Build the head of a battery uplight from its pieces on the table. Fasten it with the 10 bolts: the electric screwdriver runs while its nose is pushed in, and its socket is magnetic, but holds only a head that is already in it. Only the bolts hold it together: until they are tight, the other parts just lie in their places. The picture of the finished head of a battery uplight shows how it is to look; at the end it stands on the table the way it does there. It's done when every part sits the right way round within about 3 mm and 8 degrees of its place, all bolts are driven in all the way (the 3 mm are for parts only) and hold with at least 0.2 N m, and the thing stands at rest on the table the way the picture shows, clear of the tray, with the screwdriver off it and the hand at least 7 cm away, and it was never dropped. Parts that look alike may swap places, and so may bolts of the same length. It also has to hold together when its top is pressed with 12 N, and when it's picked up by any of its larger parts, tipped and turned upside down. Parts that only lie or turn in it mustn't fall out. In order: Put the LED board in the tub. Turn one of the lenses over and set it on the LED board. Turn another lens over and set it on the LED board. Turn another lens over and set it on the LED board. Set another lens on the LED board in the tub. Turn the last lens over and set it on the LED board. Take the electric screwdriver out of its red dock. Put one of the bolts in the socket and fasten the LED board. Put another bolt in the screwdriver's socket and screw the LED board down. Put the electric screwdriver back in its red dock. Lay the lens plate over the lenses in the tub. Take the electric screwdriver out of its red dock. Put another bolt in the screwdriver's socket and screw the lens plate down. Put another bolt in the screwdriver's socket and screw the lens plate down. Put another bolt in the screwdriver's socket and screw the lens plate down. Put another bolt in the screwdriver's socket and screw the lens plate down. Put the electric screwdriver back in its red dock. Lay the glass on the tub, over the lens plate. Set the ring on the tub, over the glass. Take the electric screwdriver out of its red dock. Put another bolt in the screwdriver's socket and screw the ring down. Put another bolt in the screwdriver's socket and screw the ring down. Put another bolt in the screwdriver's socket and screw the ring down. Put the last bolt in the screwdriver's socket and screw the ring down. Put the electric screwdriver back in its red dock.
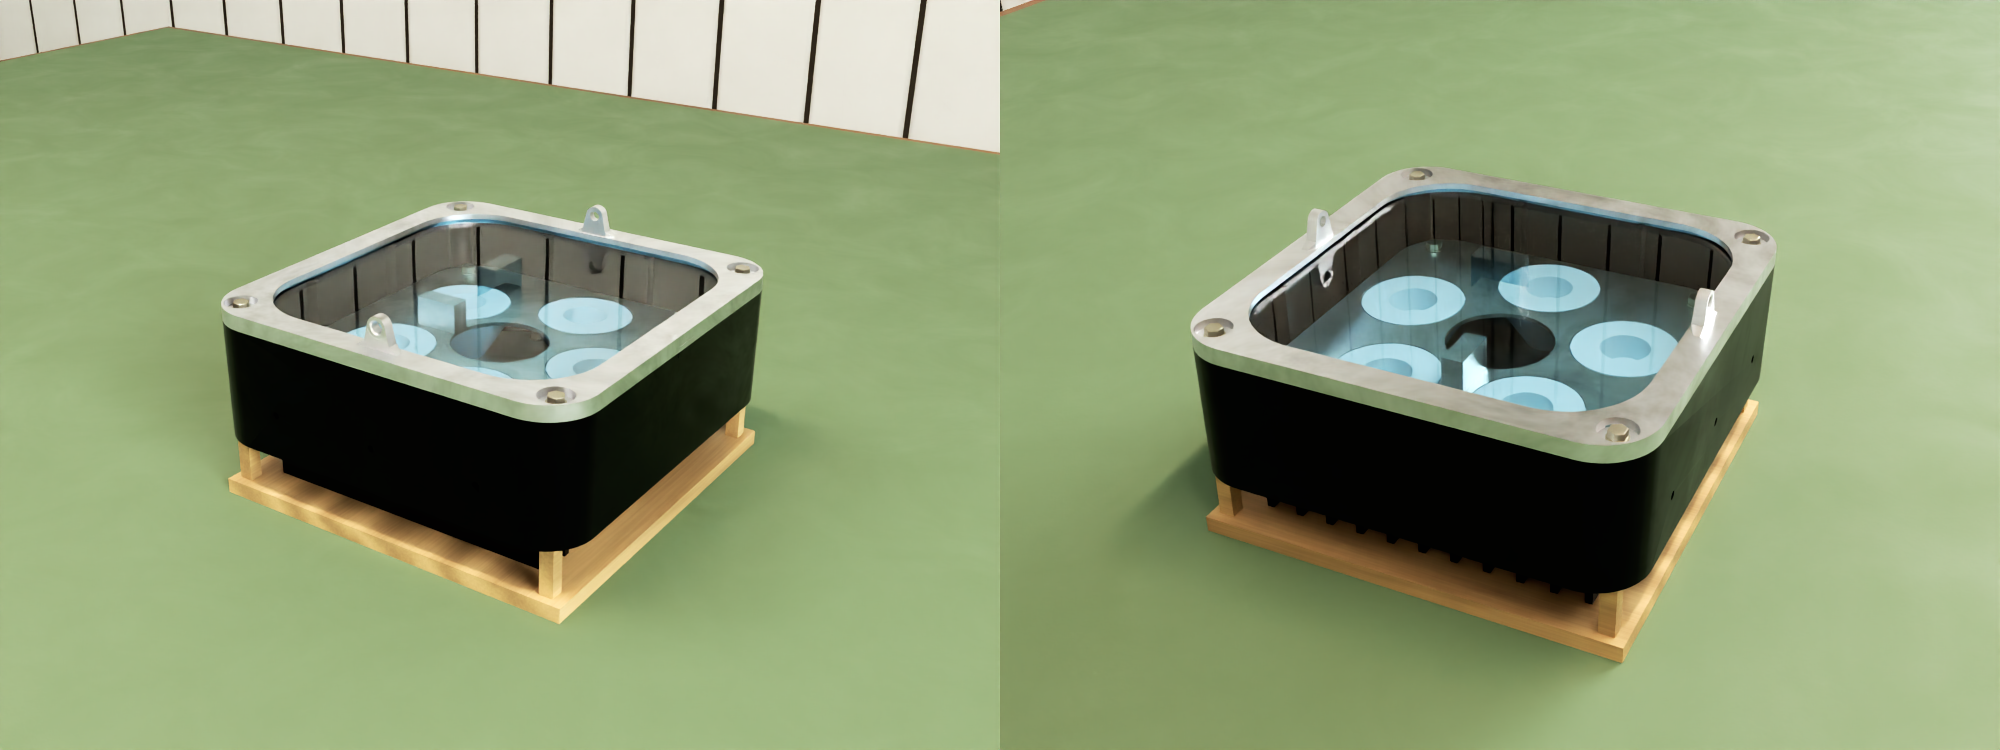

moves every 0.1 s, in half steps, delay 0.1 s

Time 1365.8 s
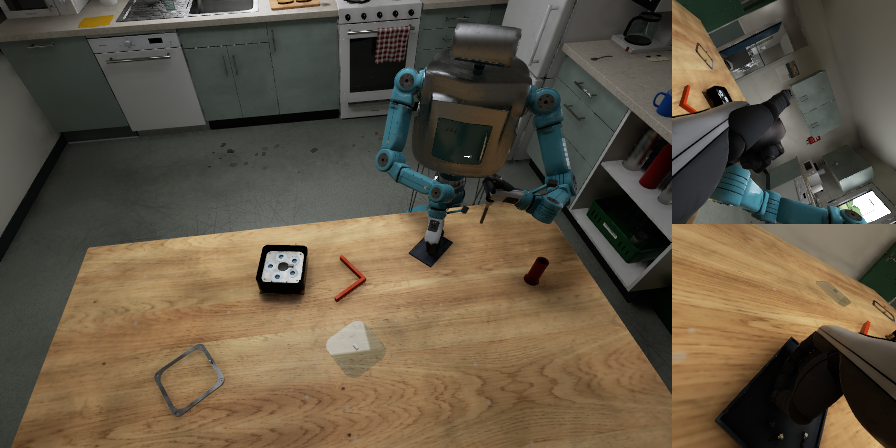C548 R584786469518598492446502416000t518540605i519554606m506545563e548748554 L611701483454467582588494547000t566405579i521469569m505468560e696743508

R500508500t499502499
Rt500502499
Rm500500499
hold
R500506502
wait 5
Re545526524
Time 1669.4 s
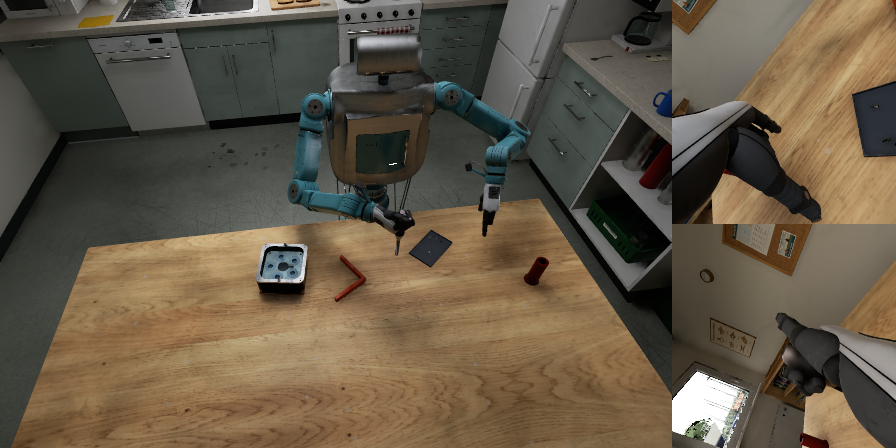C548 R554701439595469508513514402000t567595578i521532571m505532562e464745508 L618751474500600499514501599072t515512623i515394624m507456574e662722557

hold
hold
R498498500
hold
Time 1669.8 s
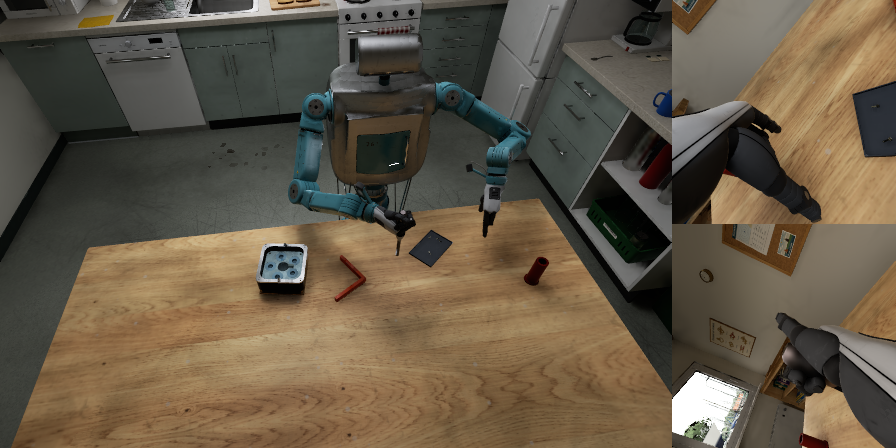C548 R555701439595469508513514402000t567595578i521532571m505532562e464745508 L619751474500600499514501599072t515512623i515394624m507456574e662722556

hold
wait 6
R500498502 L498500500t500497501i500503501
R494498509500494502500 L490504498500506502500t500491502i500508502
R483500516500486502500 L481512495501514502500t500489501i500511501
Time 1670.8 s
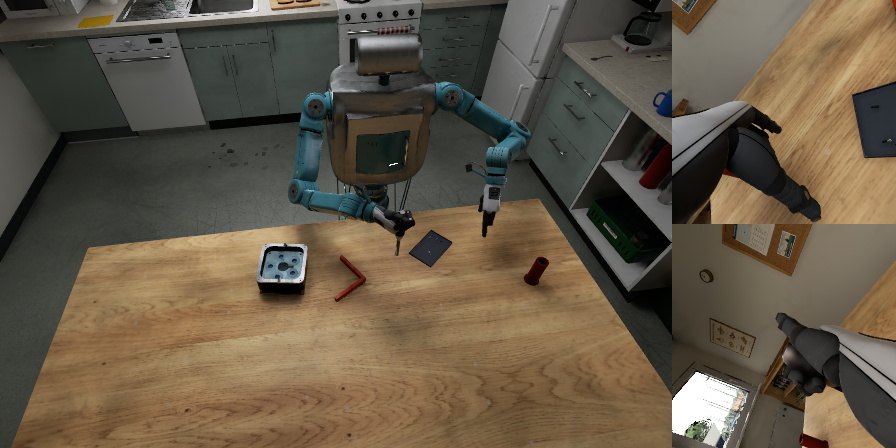C548 R554701439595469509514514402000t567595578i521532571m505532562e464745508 L619751473500600499514501599070t515511623i515396624m507456574e662723556

R465500532500476502500 L467522492503522505500t500488500i500513499
R451500547498466501500 L454528486502530507500t500491498i500511494
R442498555498460500500 L448532485502536507500t500491492i500512486
R439498561498456500500 L448534485503538505500t500488485i501511484
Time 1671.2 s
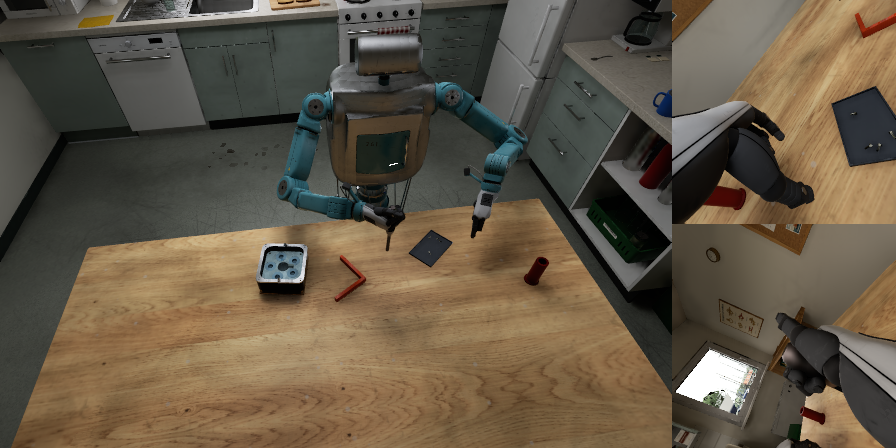C548 R546701447591470527532514406000t567595579i521532571m505532562e454742509 L611756471496600501533500594046t516496624i515414622m507456574e659726553

R438498563496454499500 L448534485505538505500t500490485i501510489
R437500560496454499500 L446534484504538507500t501490489i502510495
R441500559496454499500 L446532484504538507500t501489495i501510499
R449502555496458499500 L446532484505538505500t501491498i501512500
